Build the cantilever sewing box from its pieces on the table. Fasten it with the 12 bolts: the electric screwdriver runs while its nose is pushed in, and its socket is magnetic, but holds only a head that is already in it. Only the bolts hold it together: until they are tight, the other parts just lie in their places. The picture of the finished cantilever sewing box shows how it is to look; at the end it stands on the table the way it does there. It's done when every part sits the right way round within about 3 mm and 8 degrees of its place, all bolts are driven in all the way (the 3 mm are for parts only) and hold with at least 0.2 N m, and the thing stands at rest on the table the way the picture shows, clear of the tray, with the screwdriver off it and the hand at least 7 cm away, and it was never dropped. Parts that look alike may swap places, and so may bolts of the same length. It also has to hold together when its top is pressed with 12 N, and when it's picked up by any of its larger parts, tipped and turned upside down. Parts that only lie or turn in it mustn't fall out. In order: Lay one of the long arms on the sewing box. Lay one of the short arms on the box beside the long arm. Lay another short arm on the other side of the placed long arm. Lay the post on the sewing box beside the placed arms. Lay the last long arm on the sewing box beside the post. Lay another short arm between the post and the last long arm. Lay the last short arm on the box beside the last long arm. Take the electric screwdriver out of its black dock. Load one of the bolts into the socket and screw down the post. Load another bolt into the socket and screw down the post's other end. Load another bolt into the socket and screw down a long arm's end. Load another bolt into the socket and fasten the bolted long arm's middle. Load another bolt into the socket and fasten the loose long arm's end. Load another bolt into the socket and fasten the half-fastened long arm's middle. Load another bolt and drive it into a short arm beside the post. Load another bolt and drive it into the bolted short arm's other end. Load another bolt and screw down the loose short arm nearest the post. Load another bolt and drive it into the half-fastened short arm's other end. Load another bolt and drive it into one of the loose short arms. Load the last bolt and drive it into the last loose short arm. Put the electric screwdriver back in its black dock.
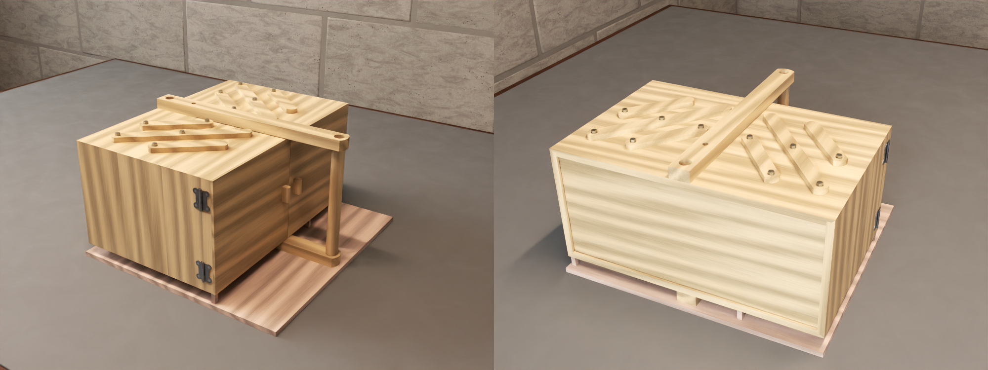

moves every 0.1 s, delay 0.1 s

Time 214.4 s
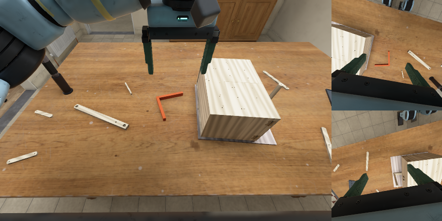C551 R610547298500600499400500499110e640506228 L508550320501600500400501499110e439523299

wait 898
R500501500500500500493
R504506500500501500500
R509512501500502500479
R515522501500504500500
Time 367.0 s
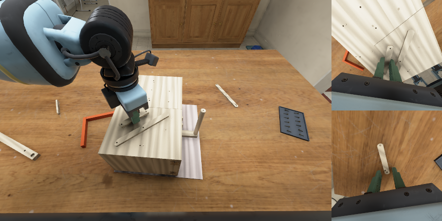C551 R654616281500600500448500586030e646523213 L478579307499600502558502419014e403528292

hold
hold
hold
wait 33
L500502500
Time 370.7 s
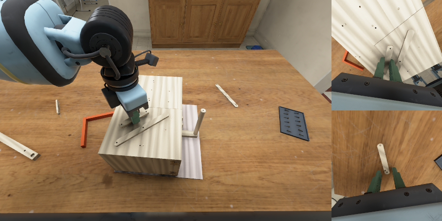C551 R654616281500600500448500586030e646523213 L478579307500600501558501419014e404528292

L499503501
L499503501500500499500
L499502500
hold
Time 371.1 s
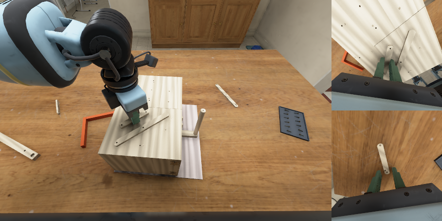C551 R654616281500600500448500586030e646523213 L478580308500600501559500419014e403529292

L500501500
hold
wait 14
L501499499
hold
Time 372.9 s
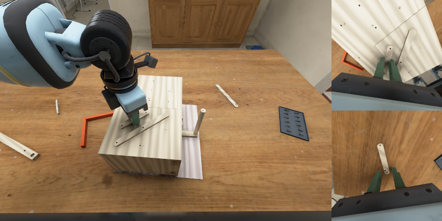C551 R654616281500600500448500586030e646523213 L478581308500600501558500419014e403529292

hold
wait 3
L500501500
L500502500
L500503500
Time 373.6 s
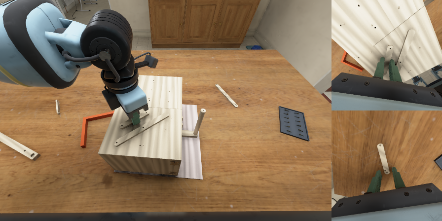C551 R654616281500600500448500586030e646523214 L478581307500600501558500419014e403529292

L500503500
L500503500
hold
hold
R500500500
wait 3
Le500513501
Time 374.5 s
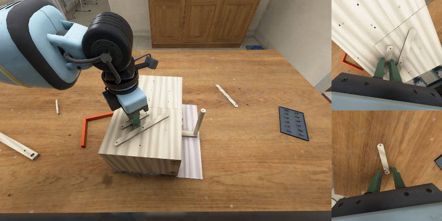C551 R654616281500600500448500586030e646523214 L478581307500600501558500419014e403530292

hold
hold
hold
L500501500
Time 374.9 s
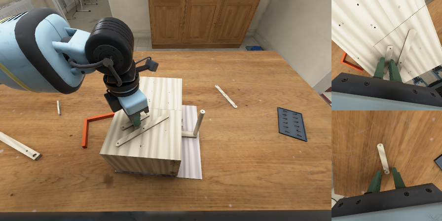C551 R654618281500600500448500586030e646525214 L478583308500600501558500419014e403535293

hold
hold
L500501500500500500514
L500500500
L500496500
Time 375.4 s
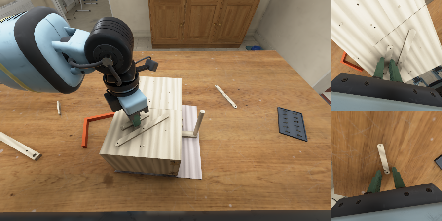C551 R654618281500600500448500586030e646525214 L478583308500600501558501419022e403535293

L499490500500500500493
L499484500
L499478500
L499478500
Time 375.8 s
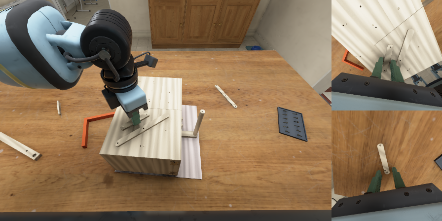C551 R654618281500600500448500586030e646525214 L478580308500600501558500419021e403533293

L500483500
L500490500
L500496501
L500499500
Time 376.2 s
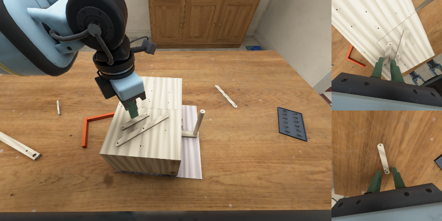C551 R654618281500600500448500586030e646525214 L478572308500600501558501419021e403529292

hold
hold
hold
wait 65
R501503500
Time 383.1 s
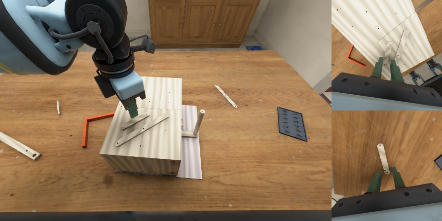C551 R654618281500600500448500586030e646525214 L478572308500600501558501419021e403529292

R501509500
R501511500
R501510500
R500508500500501500500
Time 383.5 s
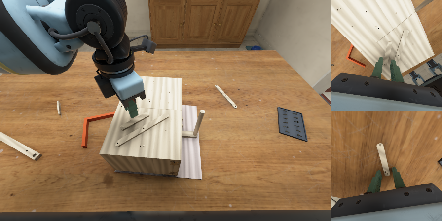C551 R654621281500600500448500586030e646526215 L478572308500600501558501419021e403529292

R500506500
R500504500
hold
hold
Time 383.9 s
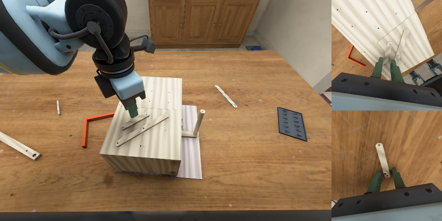C551 R655624281500600500449500586030e647527216 L478572308500600501558501419021e403529292

R500500500500500500470
hold
hold
hold
hold
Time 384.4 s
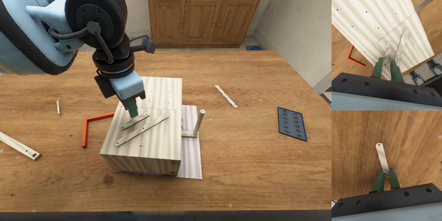C551 R655624281500600500449500586015e647527216 L478572308500600501558501419021e403529292

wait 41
R500497500
R499493500
R498486500499500501500
R496480502499500502500
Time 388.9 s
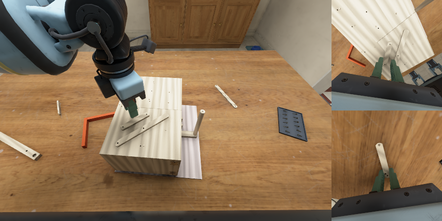C551 R654622281500600500449500586015e647526216 L478572308500600501558501419021e403529292

R488478506498500505500
R477481509496500509500
R466483513494501512500
R459483516493501515500
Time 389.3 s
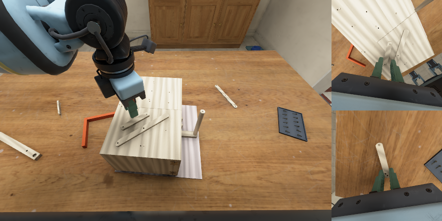C551 R647613284490599495449499586015e646526215 L478572308500600501558501419021e403529292

R455483517492501517500
R455483517492501518500
R455484518492501517500 L502499502500501498500
R455485519492501517500 L506498504502501496505
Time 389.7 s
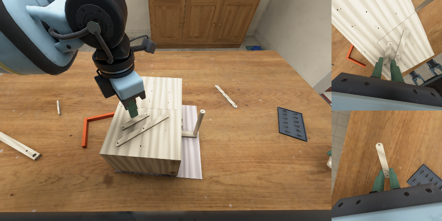C551 R628605291466593485451497587015e648536222 L478572308500600501558500419021e403529292

R456485519493501517500 L510496507504502492500
R456483519493502517500 L515493510506503489500
R456483518492502517500 L518491513507503486500
R457483518492501517500e490523528 L520490514508504485500
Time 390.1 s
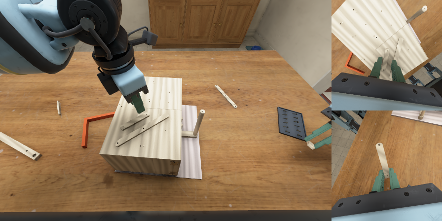C551 R611599298447581477454495588015e646550234 L482570311511599506556499417026e402530292

R457483519493501517500 L520490515509504484500
R457484519493501517500 L520490514509504484503
R456484518492501518500 L519490514508504484500
R457482518492502517500 L519490513508504484504e493510497
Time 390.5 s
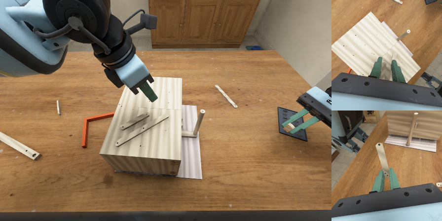C551 R590591307426559468457494590015e641560246 L492565318537591518550497413029e400534291

R458481518493502517500 L520489513509504484500
R458481517493502517500 L520489513509504484500
R458481518493501517500 L520489513508504484500
R458481519493501517500 L519488514508504484500
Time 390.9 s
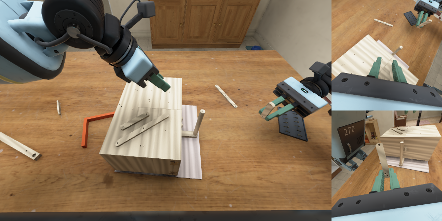C551 R574584313415538465460494591015e633568256 L499561323555580525544497410030e398539290

R458482519492502517500 L519488513508504484500
R459483518492502517500 L520487513509504483500
R460482519492502517500 L520487512509504483500
R459482519493501517500 L520487512508504484500
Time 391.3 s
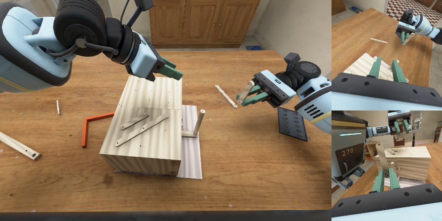C551 R554575322407508464463495593015e623576266 L509555329576558530537499407030e398546290

R459481519493501517500 L520489512507503486500
R460481519492502517500e458525516 L520492511506502488500
R462482520492502516500e451528514 L519498509504502492500
R464484519493501516500e452523513 L518503507502501495500
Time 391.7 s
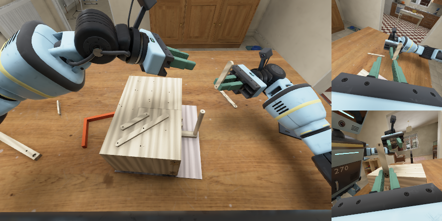C551 R536567331408481466466497594015e608585274 L518551334587539531533502406030e401554291

R472487515495501513500e463514510 L515505505501500498500
R481489510496501509500e472510505 L511504504
R491494506
R496498502499501501500
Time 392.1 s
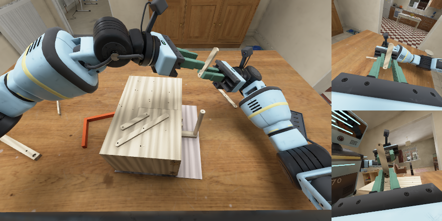C551 R526561336412463469467498594015e591592279 L523553336588537531533502405030e406556293

L500500500
hold
hold
hold
hold
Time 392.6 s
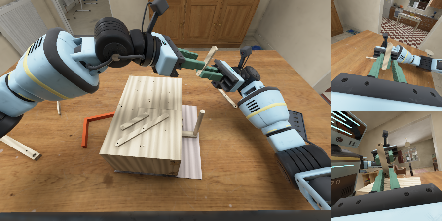C551 R525561337412463470468498595015e590593279 L523553336588537531533502406030e407556293

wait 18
L505501502
L510503503500501500500
L511504503
L509503502
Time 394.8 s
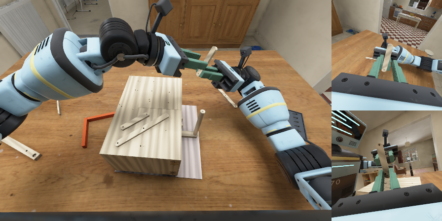C551 R525561337412463470468498595015e590593279 L526554337588537530532502405030e409556294

L506503502
R500500500 L505502502
hold
L501500501
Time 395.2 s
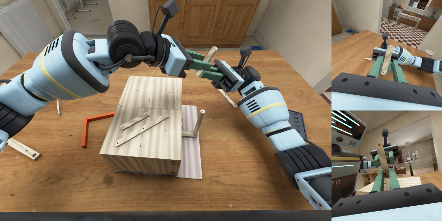C551 R525561337412463470468498595015e590593279 L529555338588537530532502405030e412557295

L500500500501500500470
hold
L500501500500500500500
hold
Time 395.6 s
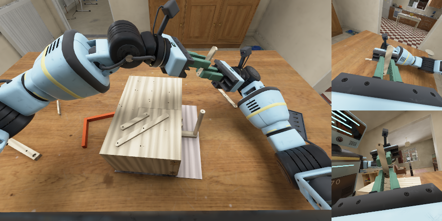C551 R525561337412463470468498595015e590593279 L529555338588536531532503405014e412557295

hold
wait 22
R500500500500500500516
hold
hold
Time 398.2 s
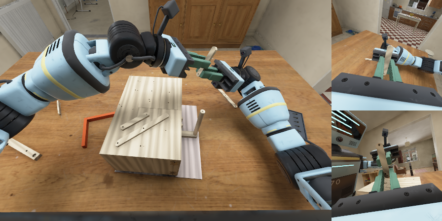C551 R525561337412463470468498595022e590593279 L529555338588536531532503405014e412557295

hold
hold
R503502501
R508504503
R516507506
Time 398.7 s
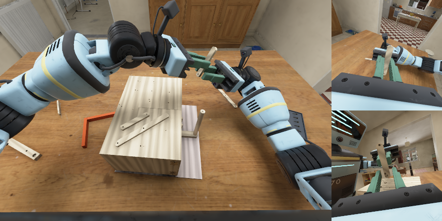C551 R526562337412463470468498595031e590592279 L529555338588536531532503405014e412557295

R522509508
R526510507 L498501498499500501500
R527509505501500498500 L496503495498499504500e496492500
R525504498502500494500 L492506490496498508500
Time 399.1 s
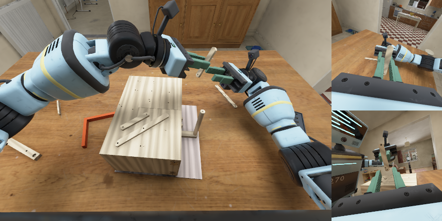C551 R536566340412464470468498595031e592590280 L528555338587538530532502405014e412557295

R522498490504500489500 L487509485494497512500
R518494483505499486500 L484511481493496514500
R516491479506499484500 L482512478492496516500
R516490477506500483500 L482512477491496516500
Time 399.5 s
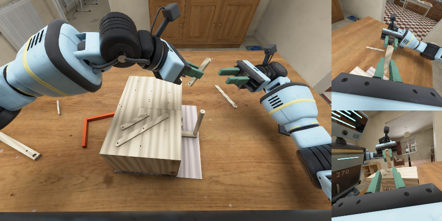C551 R545565335407481467467498594031e601587278 L522560331578555531537500407014e409551295

R517490478506500483500 L482511477491496516500
R518490479505500483500 L481512477491496517500
R517489479506500483500 L481513478492496517500
R517488478506500483500 L481512477492496517500
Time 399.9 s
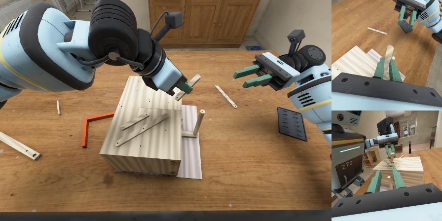C551 R552561326406508467467499594031e614581272 L514565321560576526543497410014e408544295

R517488477506500482500 L480511477491496516500
R518489477506500482500 L480510477491496516500e504482501
R518489478506499483500 L480510477491495517500
R518489479505499484500 L480510476491495517500
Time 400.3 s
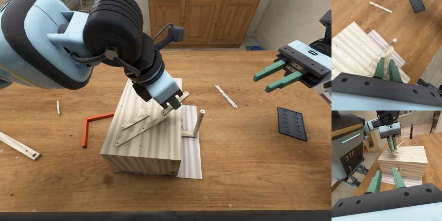C551 R560556316412536470467498594031e625572267 L505569311538590519549497413014e409537295

R517490480505500485500 L480510476491496516500
R513492484504500488500 L480510477492496516500
R509494489503500491500 L480510477492496516500
R505497495501500495500 L483511480492496514500
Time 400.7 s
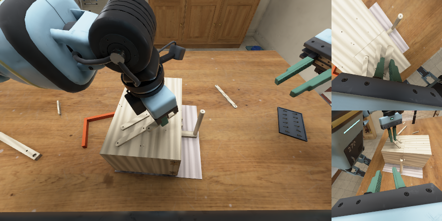C551 R566552308421555473466499594031e631564263 L497574301515599509556499417014e413532296

L487513485494497511500
L492514490496499507500
L496514495498499503500
L498511498
